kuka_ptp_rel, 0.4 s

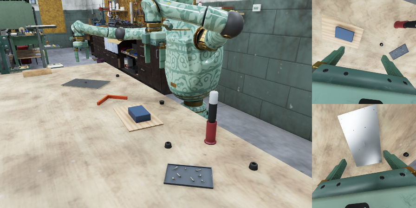R joints 94 56 -64 52 120 -129 86, 570 -547 949, 0 0 -100, -72 -69 0, 110. L joints 134 63 -101 107 154 -127 90, 461 328 1059, 0 0 -100, 0 100 0, 110. Torso joints 239. Base. Camera 901 1149 1251, -44 -82 -37, -88 48 -2

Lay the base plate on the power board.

R: PTP_REL {A1 -1.20, A2 0.03, A3 0.24, A4 0.10, A5 -0.96, A6 1.55, A7 -0.94}
R: GRIP(74.3)
